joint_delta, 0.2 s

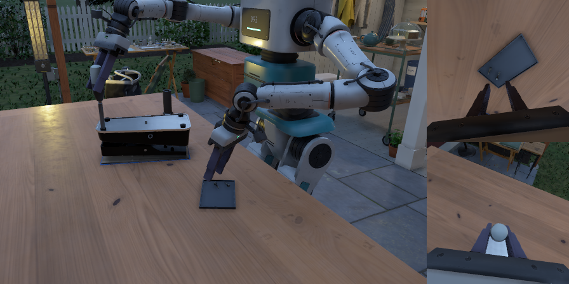R joints 98 3 -94 51 -96 65 -150, 696 20 1019, 48 18 -86, 36 -93 0, 37. L joints 17 69 -33 114 75 -65 155, 413 296 803, 21 -32 -93, 83 56 0, 44. Torso joints 360. Base. Camera 754 1157 1282, -34 -86 -38, -93 37 0

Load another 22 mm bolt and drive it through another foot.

R495498498495500498498463 L501498500498500498499500 B500500500
